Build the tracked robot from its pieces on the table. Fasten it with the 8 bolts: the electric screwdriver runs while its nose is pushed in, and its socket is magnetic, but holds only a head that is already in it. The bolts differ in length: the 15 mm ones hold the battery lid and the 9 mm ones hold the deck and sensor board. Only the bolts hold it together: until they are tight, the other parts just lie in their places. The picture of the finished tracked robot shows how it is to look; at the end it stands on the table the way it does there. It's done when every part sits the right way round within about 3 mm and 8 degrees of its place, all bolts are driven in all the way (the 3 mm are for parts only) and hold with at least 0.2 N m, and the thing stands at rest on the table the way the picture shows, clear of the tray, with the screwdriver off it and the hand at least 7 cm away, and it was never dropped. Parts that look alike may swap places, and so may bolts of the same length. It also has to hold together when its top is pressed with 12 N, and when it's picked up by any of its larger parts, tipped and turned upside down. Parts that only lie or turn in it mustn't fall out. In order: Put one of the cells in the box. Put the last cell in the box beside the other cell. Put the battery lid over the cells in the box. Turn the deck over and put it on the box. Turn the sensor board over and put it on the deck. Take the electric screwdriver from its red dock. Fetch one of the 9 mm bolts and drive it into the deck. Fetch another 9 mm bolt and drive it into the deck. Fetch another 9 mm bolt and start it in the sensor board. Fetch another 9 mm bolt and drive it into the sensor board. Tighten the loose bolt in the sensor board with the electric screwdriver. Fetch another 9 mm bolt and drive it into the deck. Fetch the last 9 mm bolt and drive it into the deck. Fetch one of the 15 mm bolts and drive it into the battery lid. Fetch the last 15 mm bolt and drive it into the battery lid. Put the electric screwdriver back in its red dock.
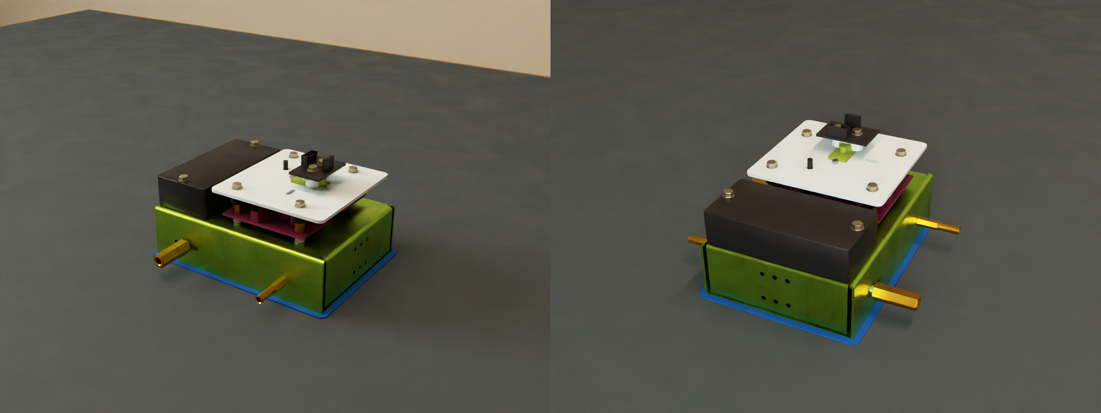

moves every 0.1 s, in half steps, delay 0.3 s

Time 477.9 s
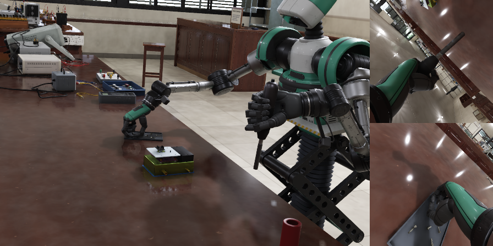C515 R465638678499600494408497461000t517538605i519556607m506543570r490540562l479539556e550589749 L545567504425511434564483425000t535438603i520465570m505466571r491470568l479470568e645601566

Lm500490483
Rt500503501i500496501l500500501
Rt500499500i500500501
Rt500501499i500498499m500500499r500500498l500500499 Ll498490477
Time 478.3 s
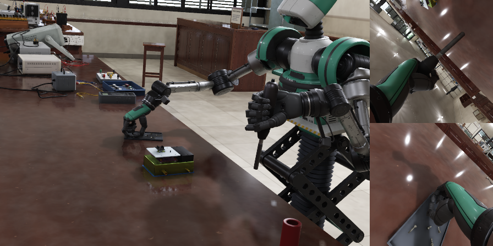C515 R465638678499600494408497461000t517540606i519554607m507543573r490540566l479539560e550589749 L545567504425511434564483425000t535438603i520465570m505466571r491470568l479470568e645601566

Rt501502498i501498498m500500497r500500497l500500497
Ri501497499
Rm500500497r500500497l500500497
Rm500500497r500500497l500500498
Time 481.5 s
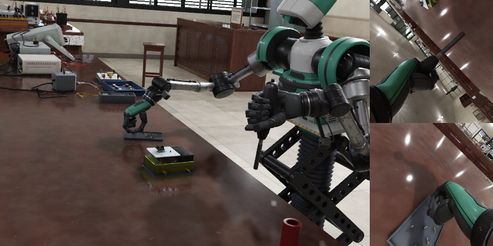C515 R465633678499600494408497461000t518540606i519553608m507544567r490542560l479540554e552591747 L545567504425511434564483425000t535438603i520465570m505466571r491470568l479470568e645601566

R501466501 Lm500490484
R500480503t500501500m500500501 Ll498490477
Rr500499501l501499501
hold
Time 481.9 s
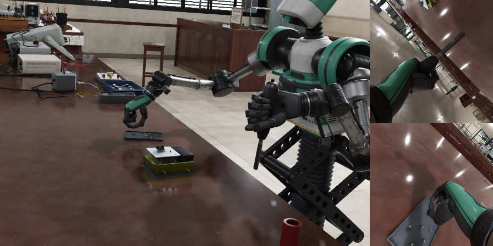C515 R465626678499600494408497461000t518540606i519553608m507544568r490542561l478540555e550589748 L545567504425511434564483425000t535438603i520465570m505466571r491470568l479470568e645601566

hold
Rm500500501
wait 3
Lm499490484
hold
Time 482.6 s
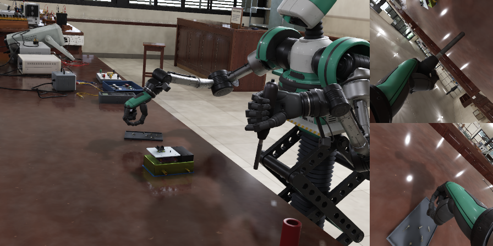C515 R465626679499600494408497461000t518540606i519553608m507544570r490541562l479539556e550589748 L545567504425511434564483425000t535438603i519465570m506466571r491470568l479470568e645601566

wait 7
Li499490488
Ll499490477
R503498497500498503500 L501498504
R509494486503492509500 L499496520501506501500
R518490475505486514500 L497496538503512503500
R522486468506482519500 L492498559504520504500
R525486466508478523500 L490498577505526506500m498490484l498490477
R525486463508478523500 L488496590504530507500
R527488461506478521500 L486496597505530509500i500491487
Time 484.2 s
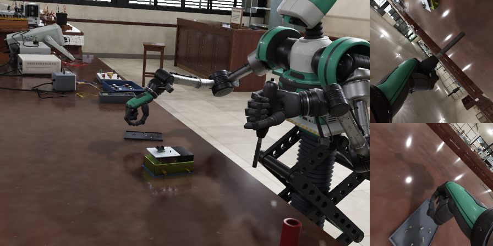C515 R467624675492600496411491455000t518540606i519553608m507544570r490541562l479539556e551590749 L544567510421510439559485421000t535438603i519465570m506466571r491470568l479470568e645603568

R525486463506478521500 L488496599505532509500
R525488463508480523500 L488494599505532509500
R527488461508480523500 L486494597505532509500m499490483
R527490461506478521500 L486496597505532509500
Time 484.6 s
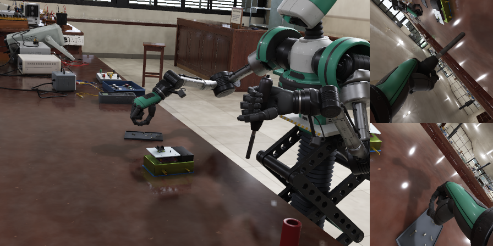C515 R472621667476597499422480440000t518540606i519553608m507544570r490541562l479539556e553591750 L541567530410506457542491410000t535438603i519464571m505465571r491470568l479471567e645607573

R527488464506478521500 L488498596505534509500m500490483
R525488466508480523500 L489498594505534509500
R527488464508480523500 L488496593503532509500
R527488464508478523500 L488496593503532509500
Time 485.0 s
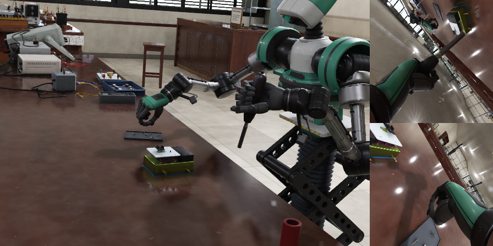C515 R476619660462593500434473430000t518540606i519553608m507544570r490541562l479539556e554592750 L539566548403501476524495403000t535438603i519464571m505466571r491470568l479471567e644609577

R525488466508478523500 L487496594505532509500
R524488467506478521500e497498500 L487498594505532509500
R523490465506478521500 L488498596504532507500
R523488465508480523500 L488496596504532507500i501491487l499488477
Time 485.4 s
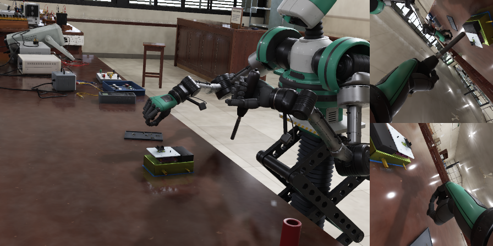C515 R482616651446584498453467418000t518540606i519553608m507544570r490541562l479539556e554593749 L536565572400494502498499400000t535438603i519464570m505466571r491470568l479471567e640613583

R525488466508480523500 L486496597505532509500
R525488466506478521500 L485498596504532507500
R524488467506478521500 L485498590504530507500
R524488467508478523500 L486498582504526507500l498488478
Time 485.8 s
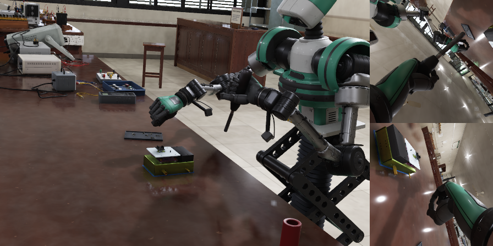C515 R485614645435575493470466411000t518540606i519553608m507544570r490541562l479539556e554593748 L534565590403487521479502402000t535438603i520464570m505466571r491470568l479471567e636614587

R523490465508478523500 L489496562503520506500
R523488465506478521500 L496496539500514503500
R524488464506480521500 L499496517i500491487
R524488464508480523500 L500498506
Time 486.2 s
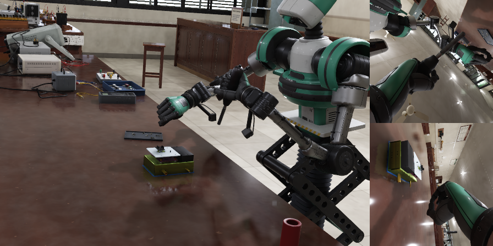C515 R490611637425564486490468406000t518540606i519553608m507544570r490541562l479539556e553593747 L531565610411480540458503409000t536438603i520464570m505466571r491470568l479472567e629615592

R523488465508478523500 Lm499490484
R522488468508478523500 Ll498488478
R522488468506478521500
R524488467506478521500
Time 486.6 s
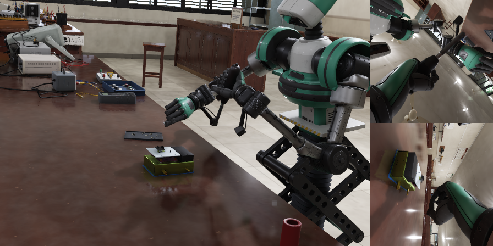C515 R495608629418552477510473404000t518540606i519553608m507544570r490541562l479539556e552593745 L530564616414478546453502412000t536438603i520464570m505466571r491470568l479472567e627615593

R524490467508478523500
R524490467508480523500 Lm500490484
R523488465506480521500
R520488465506480521500
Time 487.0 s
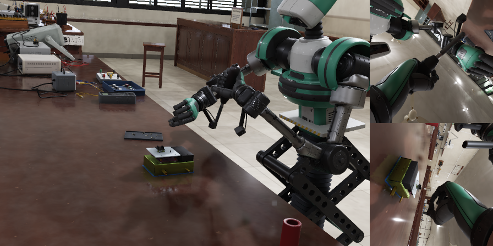C515 R500605620415538465531483406000t518540606i519553608m507544570r490541562l479539556e548590742 L530564616414478546453502412000t536438603i520464570m505466571r491470568l479472566e627615593

R507486466506482519500
R494486470505486514500
R484486474
R481490482501496501500 Lm499490484
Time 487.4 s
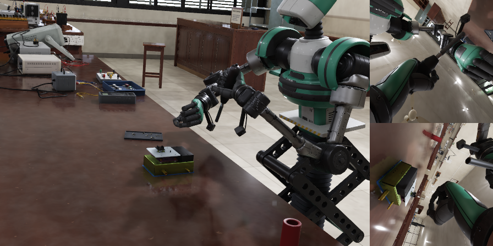C515 R504603613415526454546494411000t518540606i519553608m507544570r490541562l479539556e544587739 L530564616414478546453502412000t536438603i520464570m506466571r491470568l479472566e627615593

R485494492
hold
hold
hold
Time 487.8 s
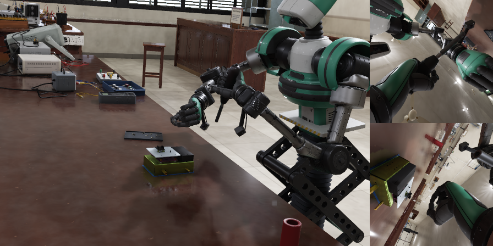C515 R500600608416523450551498414000t518540606i519553608m507544570r490541562l479539556e541583735 L530564616414478546453502412000t536438603i520464570m506466571r491470568l479472566e627615593

hold
hold
Ll497488479
hold
hold
L500498500499500499500l498488479
hold
Lr498490481
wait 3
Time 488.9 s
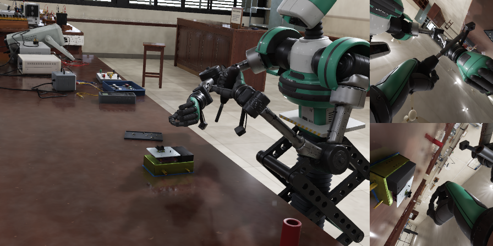C515 R500600608417523450551498414000t518540606i519553608m507544570r490541562l479539556e541583735 L530564616414479546453502412000t536438603i520464570m505466571r491470568l479472567e627615593

hold
hold
hold
Lr499490481
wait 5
Ll499488479
hold
hold
Ll498488479
hold
Ri500499500
Li500491486
hold
hold
hold
hold
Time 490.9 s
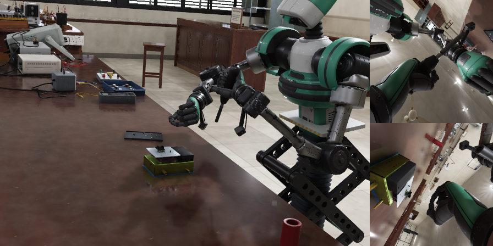C515 R500600608417523450551498414000t518540606i519553608m507544570r490541562l479539556e541583735 L530564616414479546453502412000t536438603i520465570m505466571r491470568l479472567e627615593

hold
Ll498488479
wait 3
L501494501i500491487
L503480503
L504460504499500499500
L507436507496500498500
L510418510496500498500
L511408512496500498500
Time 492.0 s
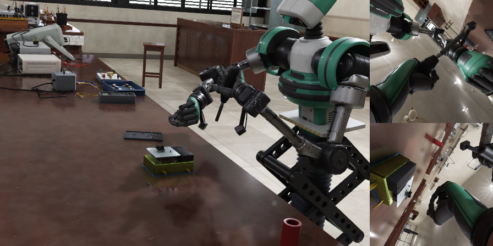C515 R500600608417523450551498414000t518540606i519553608m507544570r490541562l479539556e541583735 L530562616414479546453502412000t536438603i520465570m505466571r491470568l479472567e625614592

L512402510497500497500
L512398510497500497500
L512398510496500498500
L512400510496500498500
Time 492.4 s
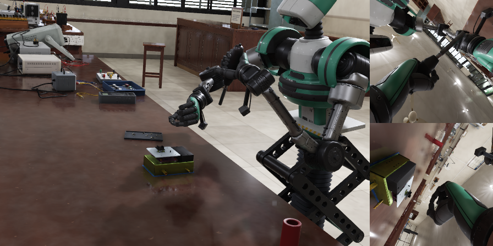C515 R500600608417523450551498414000t518540606i519553608m507544570r490541562l479539556e541583735 L532547618414481546453500412000t536438603i520465570m505466571r491470568l479472566e619611587

L510400510494500497500
L503400509493500495500m500490485
L494402508490500495500
L477410508487500495500l498488480
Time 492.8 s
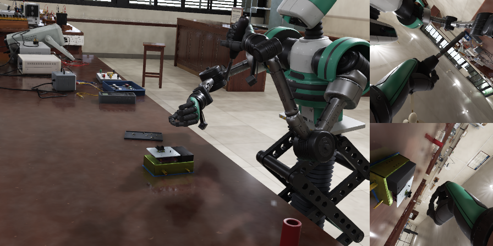C515 R500600608417523450551498414000t518540606i519553608m507544570r490541562l479539556e541583735 L534526620413483547453499412000t536438603i520464570m505466571r491470568l479472566e607601579

L459422508483500494500
L433448505481500491500
L418478500478500491500m499490485
L420520496481500491500
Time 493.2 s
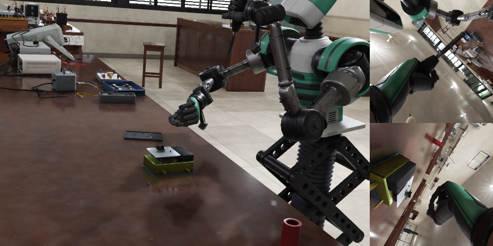C515 R500600608417523450551498414000t518540606i519553608m507544570r490541562l479539556e541583735 L532506622413489548452494412000t536438603i520464570m506466571r491470568l479472566e594582572

L428552493485498492500
L438572492489498494500
L448578494492500497500
L455582493492500497500
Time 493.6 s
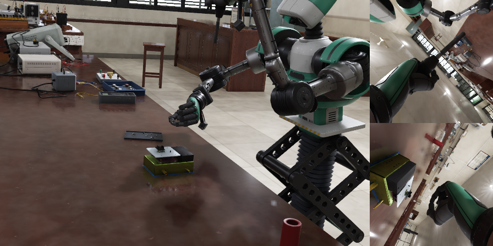C515 R500600608416523450551498414000t518540606i519553608m507544570r490541562l479539556e541583735 L516502622413502549451484414000t536438603i520464570m505466571r491470568l479472566e585566572

L459584491
L461588490494500497500
L462592489
L465590489496498496500
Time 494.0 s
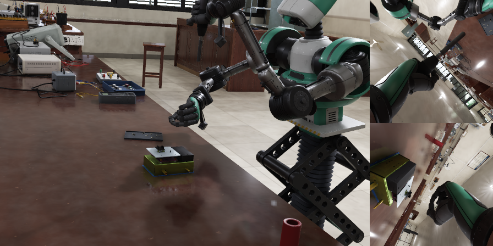C515 R500600608417524450551498414000t518540606i519553608m507544570r490541562l479539556e541583735 L503521620413507548451479415000t536438603i520464570m505466571r491470568l479472566e586572575

L465590489496498496500r499490482
L465584489496500498500
L468578492496500498500
L476562495
